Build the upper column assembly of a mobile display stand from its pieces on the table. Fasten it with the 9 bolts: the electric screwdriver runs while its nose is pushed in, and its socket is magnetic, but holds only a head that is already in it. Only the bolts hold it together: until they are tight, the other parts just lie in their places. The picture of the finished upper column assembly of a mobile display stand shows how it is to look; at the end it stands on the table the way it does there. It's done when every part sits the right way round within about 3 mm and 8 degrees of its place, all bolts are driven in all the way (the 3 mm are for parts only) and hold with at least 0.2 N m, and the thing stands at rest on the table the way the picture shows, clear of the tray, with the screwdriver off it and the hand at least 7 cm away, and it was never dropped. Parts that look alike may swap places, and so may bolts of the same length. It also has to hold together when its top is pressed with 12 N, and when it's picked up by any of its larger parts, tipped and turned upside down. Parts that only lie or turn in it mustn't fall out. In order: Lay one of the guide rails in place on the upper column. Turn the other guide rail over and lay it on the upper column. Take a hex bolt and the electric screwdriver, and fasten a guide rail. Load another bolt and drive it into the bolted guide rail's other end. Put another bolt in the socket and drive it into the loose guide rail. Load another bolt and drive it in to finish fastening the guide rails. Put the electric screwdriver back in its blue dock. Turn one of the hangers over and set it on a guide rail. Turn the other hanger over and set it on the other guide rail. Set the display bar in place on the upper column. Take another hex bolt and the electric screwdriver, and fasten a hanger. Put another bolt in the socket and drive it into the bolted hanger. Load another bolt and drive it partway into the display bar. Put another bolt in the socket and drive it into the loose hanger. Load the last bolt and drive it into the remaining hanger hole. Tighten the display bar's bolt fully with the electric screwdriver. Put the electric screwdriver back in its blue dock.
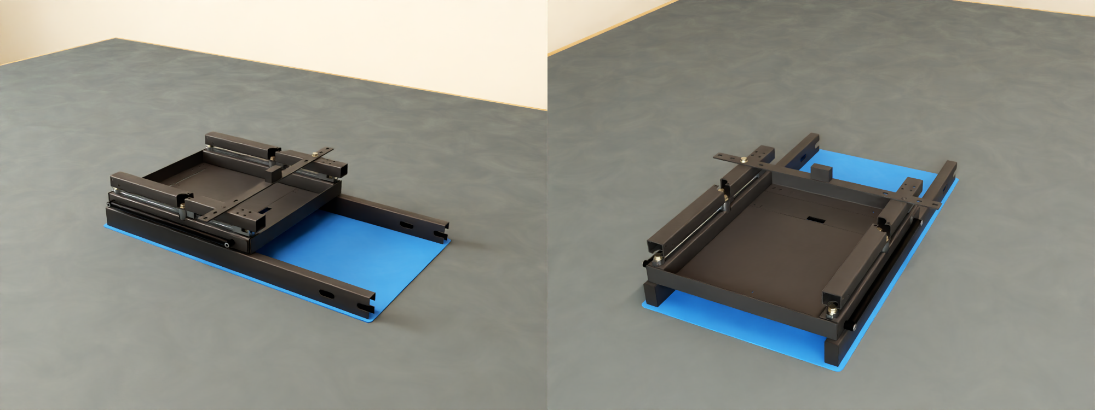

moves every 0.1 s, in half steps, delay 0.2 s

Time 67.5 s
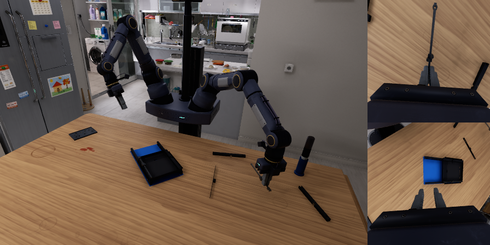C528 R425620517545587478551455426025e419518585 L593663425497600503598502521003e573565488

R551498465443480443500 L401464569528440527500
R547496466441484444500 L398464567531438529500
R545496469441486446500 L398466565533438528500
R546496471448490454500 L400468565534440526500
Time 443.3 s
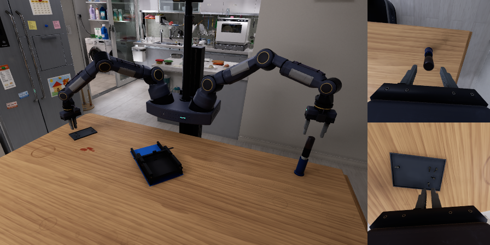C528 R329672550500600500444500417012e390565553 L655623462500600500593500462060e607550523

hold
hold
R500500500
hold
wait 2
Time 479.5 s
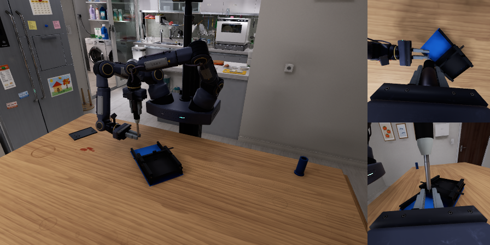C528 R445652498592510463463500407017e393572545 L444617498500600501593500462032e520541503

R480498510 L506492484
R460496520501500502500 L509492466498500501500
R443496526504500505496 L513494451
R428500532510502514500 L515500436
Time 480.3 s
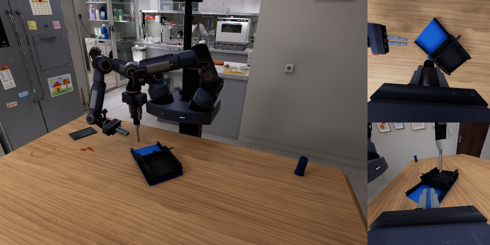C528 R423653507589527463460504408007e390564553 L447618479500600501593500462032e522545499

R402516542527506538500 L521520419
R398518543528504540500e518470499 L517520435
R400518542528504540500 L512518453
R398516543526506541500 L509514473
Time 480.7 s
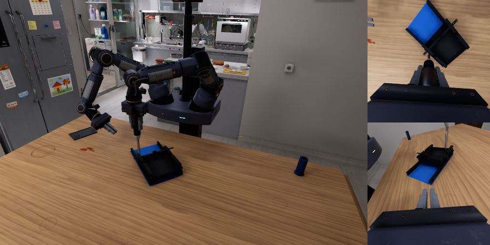C528 R402657516576557468455510411007e393556555 L451623462500600501593500462032e522553494

R398516545526508541500 L506510486
R400516544523510539500
R396516545522510542500 L502498499
R396516545522510542500
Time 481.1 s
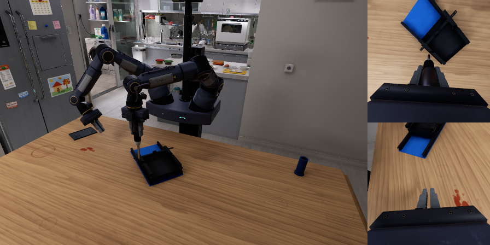C528 R384660524558578476448512415007e395553555 L452625458500600500593500462032e522555493

R396514545522512542500e514502482
R398512545522512542500
R400510544520510542500
R402512544520510540500
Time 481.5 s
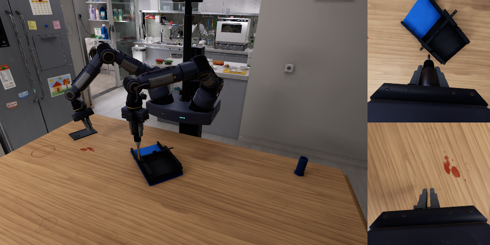C528 R359664534528595487437508422007e398552553 L451625458500600500593500462032e521555493

R411518539518510536500
R433528529514508527500
R461536517509504516500
R484532511
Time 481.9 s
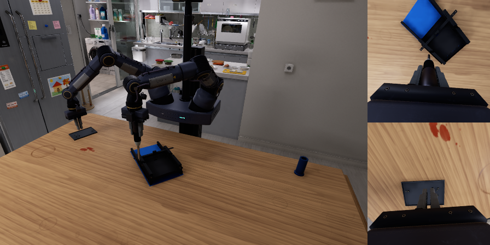C528 R342667541505600497432501427007e398555550 L451625458500600500593500462032e521555493

R495524505
R502512501
hold
hold
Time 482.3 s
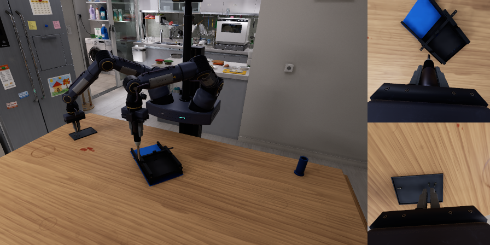C528 R338673543500600500431500428007e396561548 L451625458500600500593500462032e522555493

hold
hold
hold
hold
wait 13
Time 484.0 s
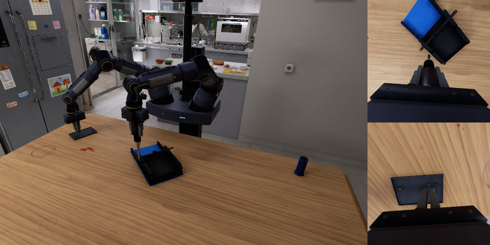C528 R338673543500600500431500428007e396561548 L451625458500600500593500462032e522555493

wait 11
L511498503
L520502505
L529504507
L531506508
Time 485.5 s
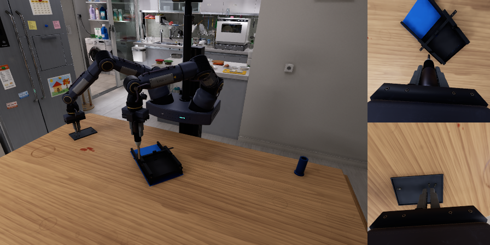C528 R338673543500600500431500428007e396561548 L453626458500600500593500462032e523554492

L525512508
L514518504
L507520502
L502514501
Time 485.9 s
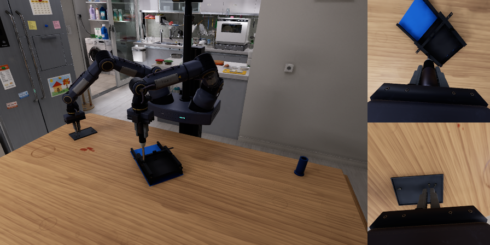C528 R338673543500600500431500428007e396561548 L457629459500600500593500462032e527553492

L502506501
L502502499
hold
L502500499
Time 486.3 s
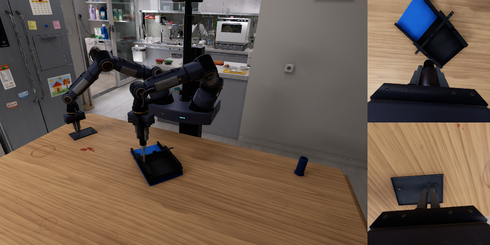C528 R338673543500600500431500428007e396561548 L457631459500600500593500462032e527554491

L502500501
L504502501
hold
L502502501
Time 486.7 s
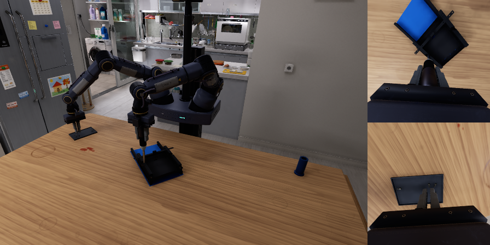C528 R338673543500600500431500428007e396561548 L457632459500600500593500462032e527554491

hold
hold
L503504503
hold
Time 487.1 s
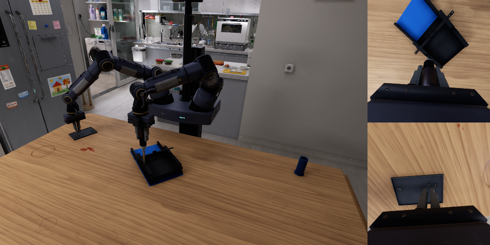C528 R338673543500600500431500428007e396561548 L457632459500600500593500462032e527554491

hold
L502502501
hold
hold
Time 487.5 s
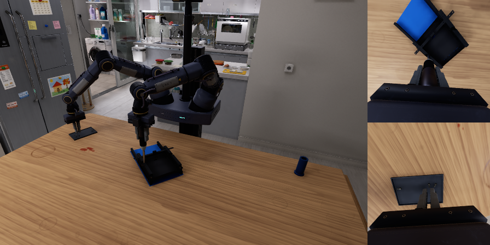C528 R338673543500600500431500428007e396561548 L457632459500600500593500462032e527554491

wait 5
L502500501
L502498501
L505496503
L505496503
L504494501
hold
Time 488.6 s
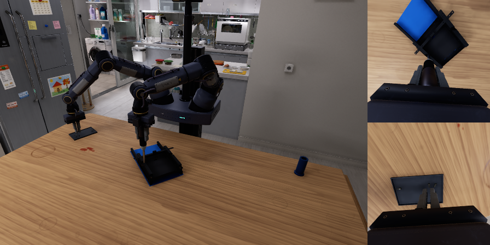C528 R338673543500600500431500428007e396561548 L458632459500600500593500462032e527554491

hold
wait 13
L503498503
L503500503
hold
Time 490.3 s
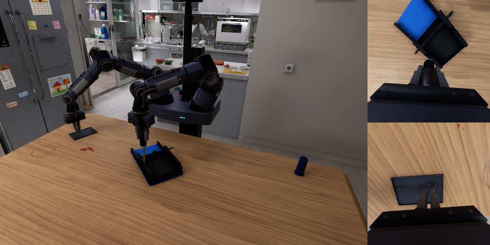C528 R338673543500600500431500428007e396561548 L458632459500600500593500462032e527554491

L502500501
L502500501
L502500501
hold
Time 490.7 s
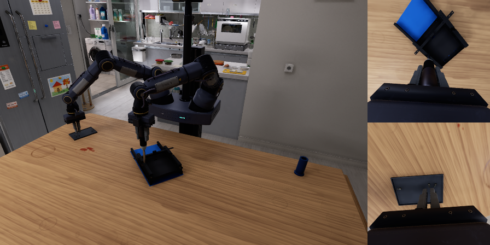C528 R338673543500600500431500428007e396561548 L458632459500600500593500462032e527554491

L501498502
hold
hold
hold
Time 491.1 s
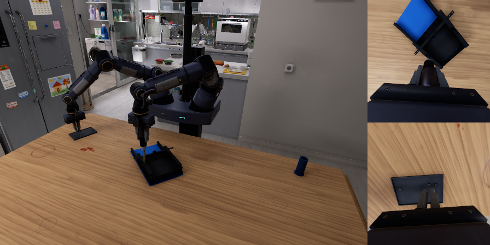C528 R338673543500600500431500428007e396561548 L457633459500600500593500462032e527554491

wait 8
L502498501
hold
L502500501e502510493
L502502501
hold
L502504501
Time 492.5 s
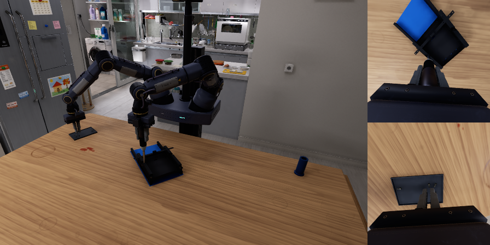C528 R338673543500600500431500428007e396561548 L457633459501600500593499462032e527554491

L502506501
hold
L502506501
hold
hold
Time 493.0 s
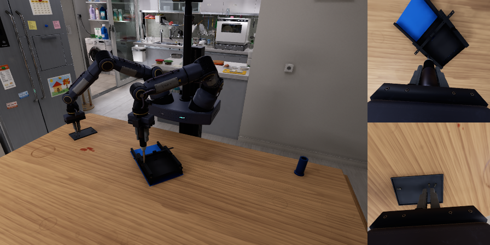C528 R338673543500600500431500428007e396561548 L457634459500600500593500462032e527555490

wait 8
L502504501
hold
L504504501
L505504503
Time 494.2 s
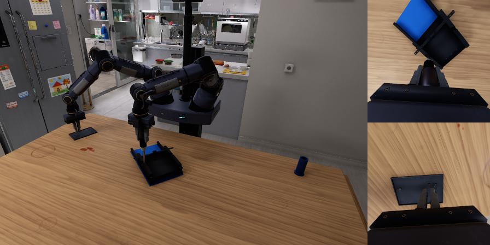C528 R338673543500600500431500428007e396561548 L457634459500600500593500462032e527555490

hold
L502506501
hold
hold
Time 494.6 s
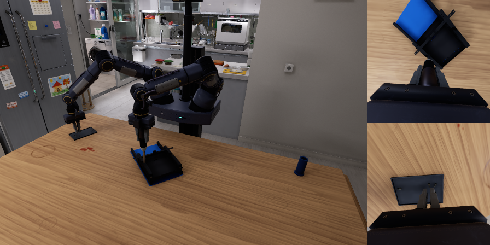C528 R338673543500600500431500428007e396561548 L457634459500600500593500462032e527555490

hold
hold
L505506503
hold
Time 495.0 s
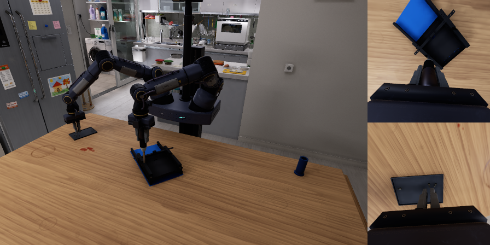C528 R338673543500600500431500428007e396561548 L457634459500600500593500462032e527555490

hold
L502504501
hold
hold
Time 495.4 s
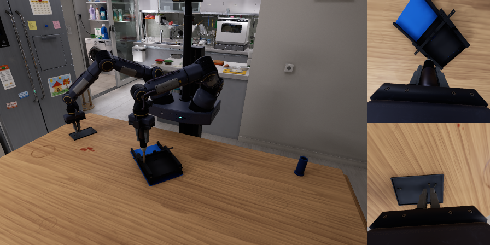C528 R338673543500600500431500428007e396561548 L458634459500600500593500462032e527555490

hold
hold
hold
hold
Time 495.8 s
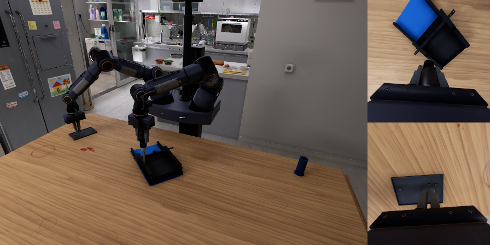C528 R338673543500600500431500428007e396561548 L457634459500600500593500462032e527555490

L502506501
hold
hold
hold
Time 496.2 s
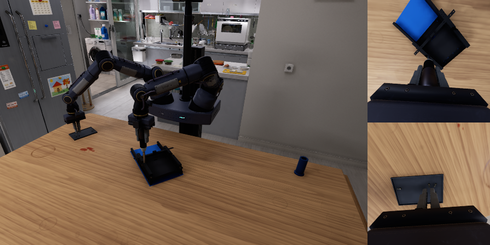C528 R338673543500600500431500428007e396561548 L457635459500600500593500462032e527556490

hold
L505506503
hold
hold
